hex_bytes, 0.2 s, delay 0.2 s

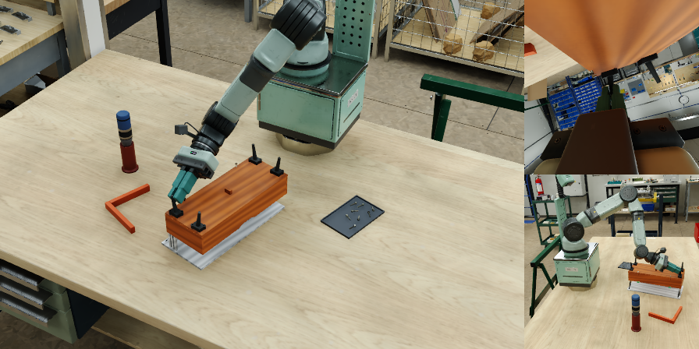R -201 1079 1334, -44 45 -77, 80 -18 -57, 7. Camera 1239, 0 61 80, 100 0 0

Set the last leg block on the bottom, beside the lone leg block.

800800800800800800C21
